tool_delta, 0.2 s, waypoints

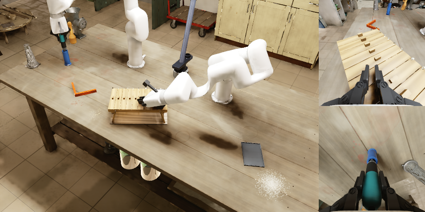R -637 923 1751, 0 100 0, -90 0 -43, 31. L -84 986 1189, -75 49 45, 51 0 86, 12. Camera 1126, 0 65 76, 100 0 0

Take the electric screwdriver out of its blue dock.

R499502468500500500469 L496500502500499500499
